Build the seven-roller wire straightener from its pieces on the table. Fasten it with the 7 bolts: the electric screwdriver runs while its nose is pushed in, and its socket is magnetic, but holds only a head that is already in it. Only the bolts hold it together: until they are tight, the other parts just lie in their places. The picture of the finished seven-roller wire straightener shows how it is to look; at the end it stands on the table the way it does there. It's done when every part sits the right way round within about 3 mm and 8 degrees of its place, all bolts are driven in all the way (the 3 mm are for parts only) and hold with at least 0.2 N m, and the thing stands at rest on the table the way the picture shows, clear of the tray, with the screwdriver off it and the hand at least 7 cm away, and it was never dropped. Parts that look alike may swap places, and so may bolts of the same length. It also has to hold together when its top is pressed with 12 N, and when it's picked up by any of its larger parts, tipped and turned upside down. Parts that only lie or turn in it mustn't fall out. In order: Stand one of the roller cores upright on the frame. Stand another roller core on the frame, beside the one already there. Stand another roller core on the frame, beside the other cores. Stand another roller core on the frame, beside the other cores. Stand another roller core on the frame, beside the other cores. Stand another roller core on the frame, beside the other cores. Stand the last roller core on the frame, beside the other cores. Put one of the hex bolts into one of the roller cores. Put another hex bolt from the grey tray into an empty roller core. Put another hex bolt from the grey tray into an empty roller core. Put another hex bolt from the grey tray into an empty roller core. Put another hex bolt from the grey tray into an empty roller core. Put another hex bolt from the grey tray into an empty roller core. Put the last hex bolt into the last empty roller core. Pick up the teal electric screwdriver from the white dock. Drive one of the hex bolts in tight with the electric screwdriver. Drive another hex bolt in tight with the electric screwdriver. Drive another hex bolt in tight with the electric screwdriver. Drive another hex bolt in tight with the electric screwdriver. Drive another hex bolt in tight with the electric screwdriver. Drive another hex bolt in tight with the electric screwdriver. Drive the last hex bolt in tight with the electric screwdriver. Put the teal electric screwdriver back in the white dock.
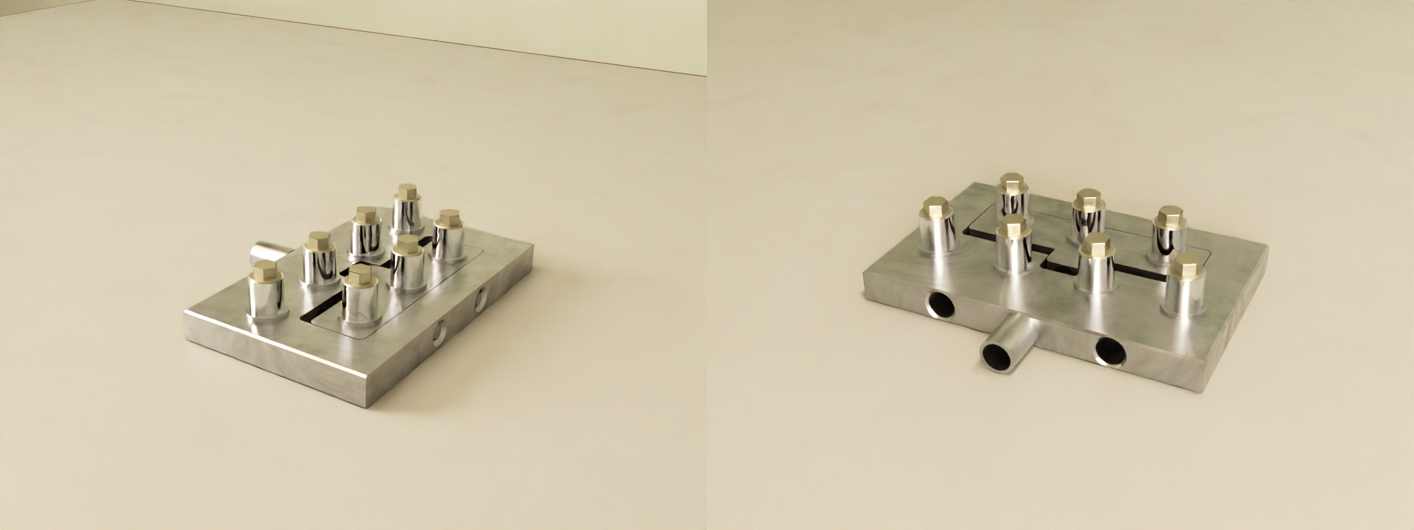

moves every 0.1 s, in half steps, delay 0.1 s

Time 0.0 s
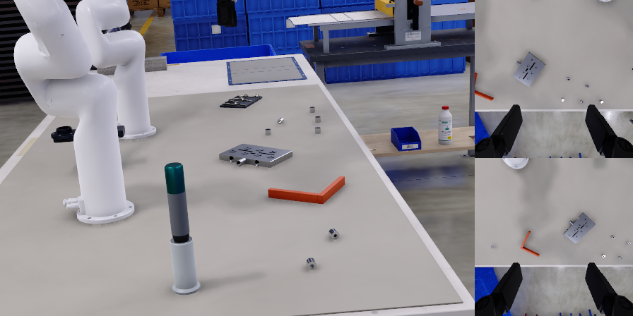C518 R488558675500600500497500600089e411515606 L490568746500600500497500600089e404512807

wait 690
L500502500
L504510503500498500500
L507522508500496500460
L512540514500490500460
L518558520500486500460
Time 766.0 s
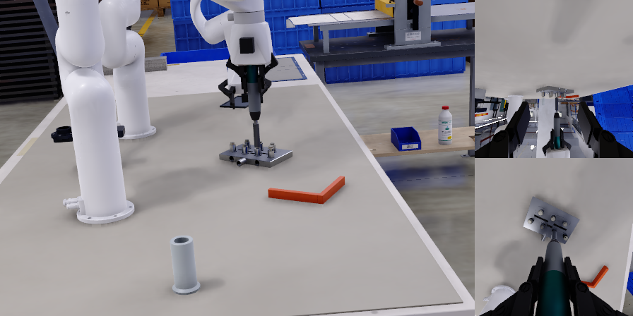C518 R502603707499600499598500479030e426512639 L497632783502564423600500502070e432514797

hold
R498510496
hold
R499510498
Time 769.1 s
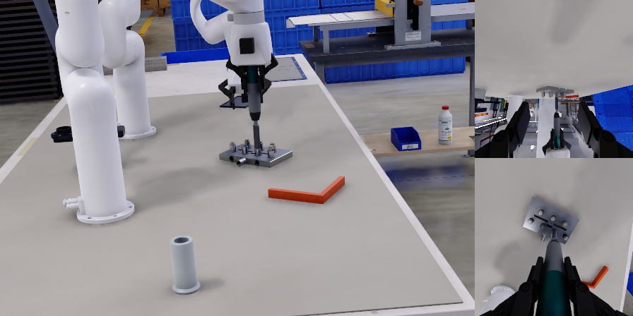C518 R502603706500600499598500479030e426512639 L497632783502564423600500502070e432514797

R509472491
R518480479
R532486462
R537488459
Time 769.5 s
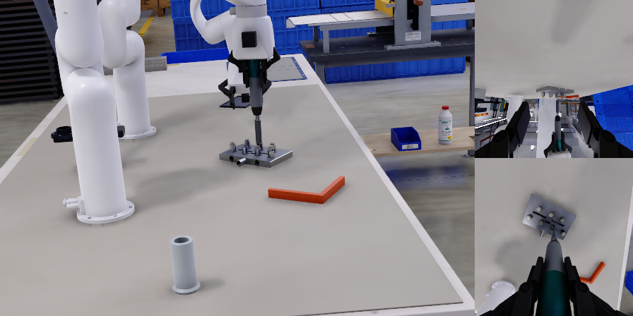C518 R504599703499600498598501479030e425512639 L497632783502564423600500502070e432514797

R531494465
R517498481
R509498491
hold
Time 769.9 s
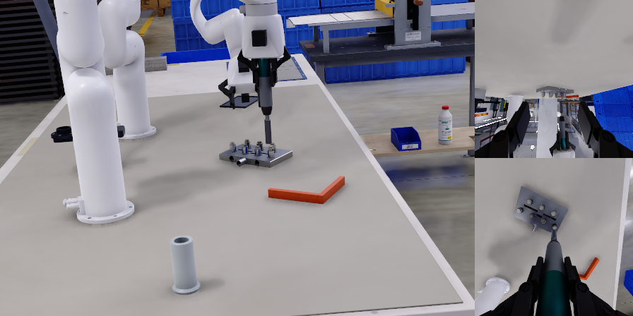C518 R510598697499600499598501479030e426512638 L497632783502564423600500502070e432514797

hold
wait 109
R501498502
R501500506500502500500
R502502508500506500500
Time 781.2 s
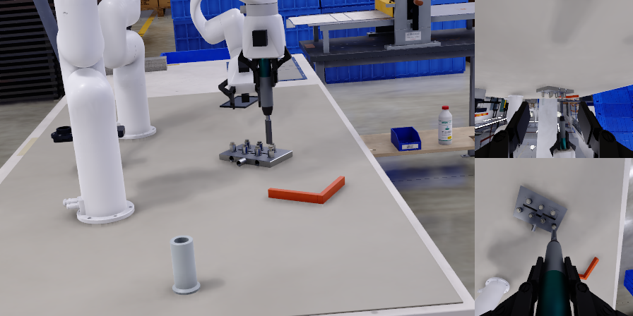C518 R510598697499600499598501479030e426512638 L497632783502564423600500502070e432514797

R501502511500506500500
R503500510500506500500
R501500511500506500500
R501502506499506498500
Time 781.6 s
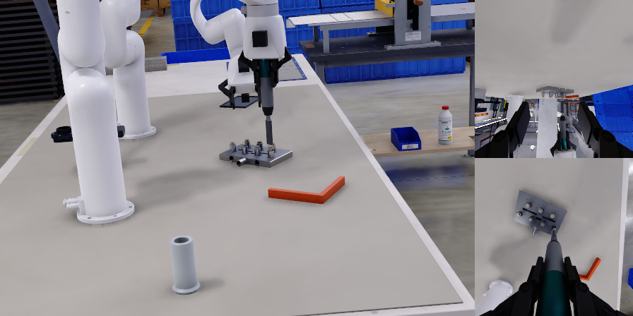C518 R510599699499600499597501474030e427512638 L497632783502564423600500502070e432514797

R502504504
R500506500
R500506500
R500504500
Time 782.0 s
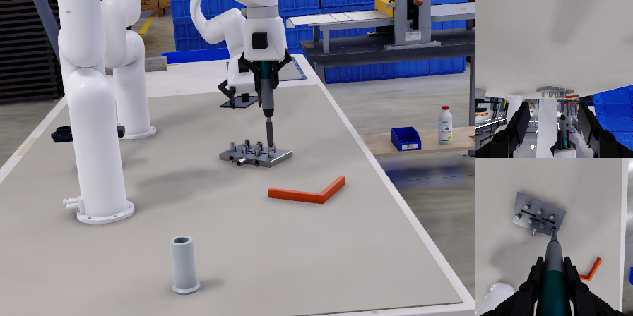C518 R510600700499600498596500472030e428512639 L497632784502564423600500502070e432514797

R500502500
R500502500
R499500503
R500500504
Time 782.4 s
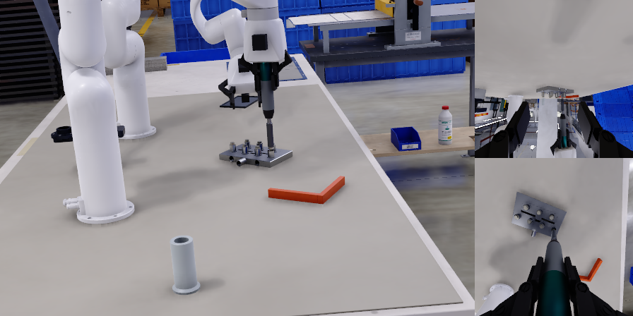C518 R510601700499600498596500472030e428512639 L497632783502564423600500502070e432514797

hold
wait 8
R498502501
R497506499
R497510499
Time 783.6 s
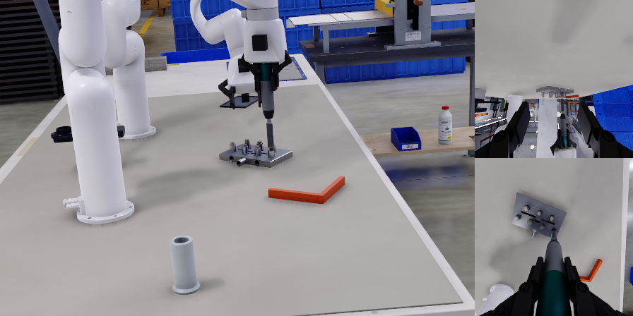C518 R510601700499600498596500472030e429512639 L497632783502564423600500502070e432514797

R499510498
R498512496
R498510496500500500500
R498510496
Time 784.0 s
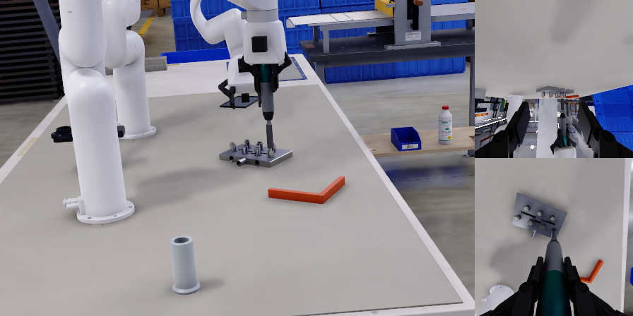C518 R510602700499600498596500472030e429512639 L497632783502564423600500502070e432514797

hold
hold
R499510498
R499512498
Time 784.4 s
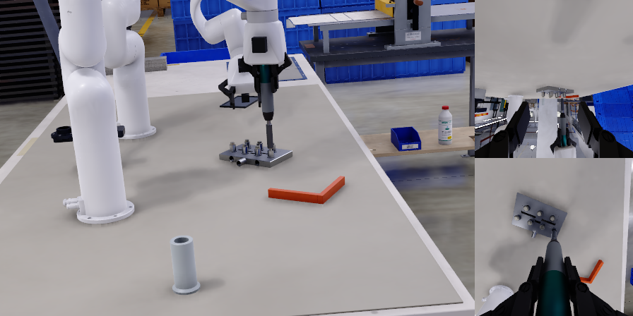C518 R510602700499600499596500472030e429512639 L497632783502564423600500502070e432514797

hold
hold
hold
R496510497
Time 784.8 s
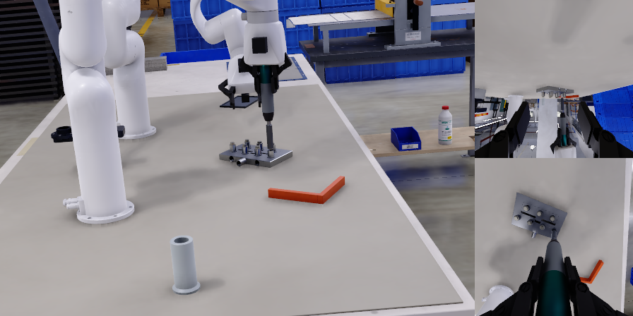C518 R510603700499600499596500472030e429512639 L497632783502564423600500502070e432514797

hold
R498510496
R499510498
R499512498
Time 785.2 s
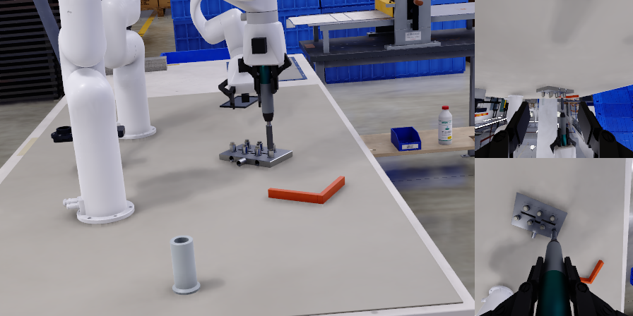C518 R510603700500600499596500472030e429512639 L497632783502564423600500502070e432514797

hold
hold
hold
R498510496
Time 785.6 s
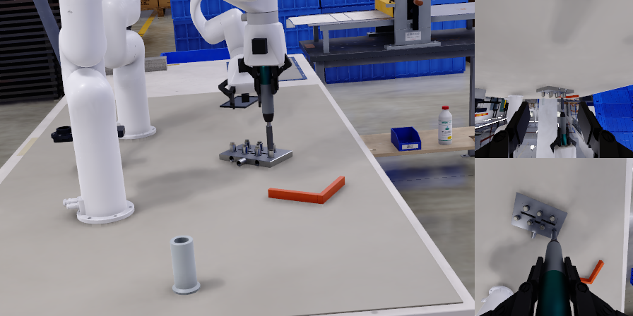C518 R510603700499600499596500472030e429512639 L497632783502564423600500502070e432514797

hold
R498510496
R499512498
hold
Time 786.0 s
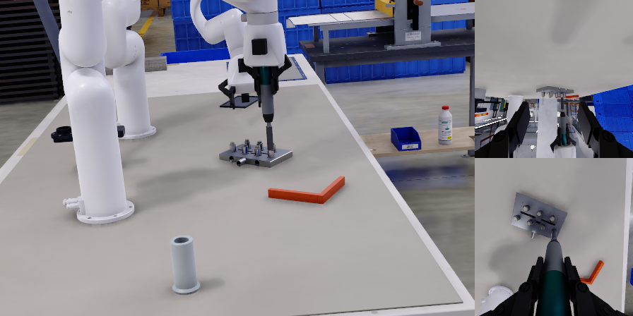C518 R510604700499600499596500472030e429512639 L497632783502564423600500502070e432514797

hold
hold
R498510496
hold
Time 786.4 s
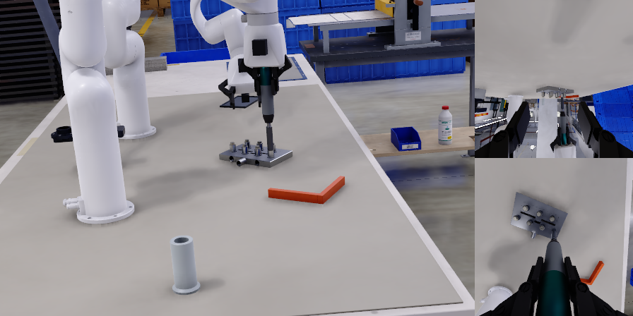C518 R510604700499600499596500473031e429512639 L497632783502564423600500502070e432514797

R497512499
hold
hold
R498510496
hold
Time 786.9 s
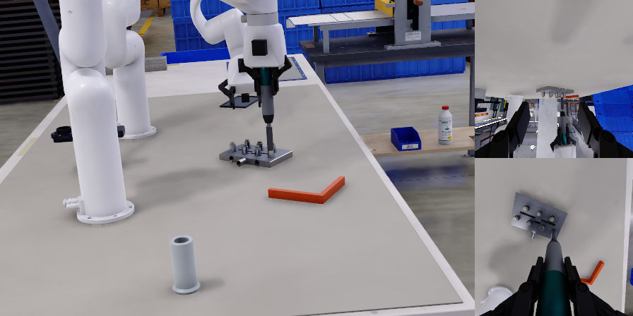C518 R510604700500600499596500472031e429512639 L497632784502564423600500502070e432514797

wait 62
R499504498
R499494498
R498486496
R496478497
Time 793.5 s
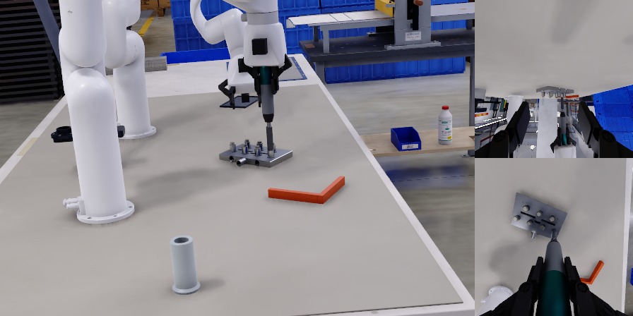C518 R510603700499600499596500472031e429512639 L497632783502564423600500502070e432514797

R499468498
R500466496
R495460478
R490454453
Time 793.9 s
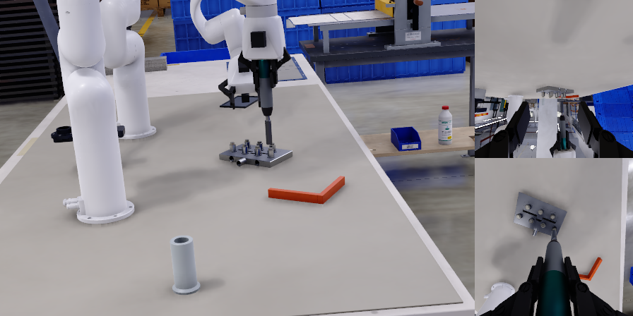C518 R510598699499600498596500472031e425512638 L497632783502564423600500502070e432514797

R483456423
R476470406
R476478397
R475482395
